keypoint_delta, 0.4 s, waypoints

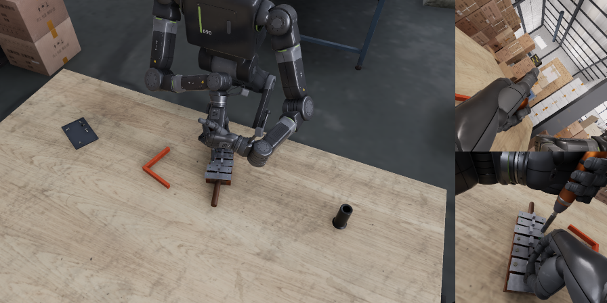R -1 1028 902, 24 97 -10, -38 0 -93, 0, tips 18 39 106, 19 50 107, 6 45 64, -10 42 57, -22 41 52. L -71 858 857, -51 -20 83, 83 11 54, 0, tips 68 -94 79, 22 -32 70, 5 -30 61, -11 -28 58, -29 -50 72. Base. Camera 1083, 1 77 64, 100 -1 0

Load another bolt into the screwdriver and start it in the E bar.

Rt501503498i501497498m500500500r499500500l500500500 L501500501500501501500501501t497499501i501497494m500497497r500498496l500500499 B500500500
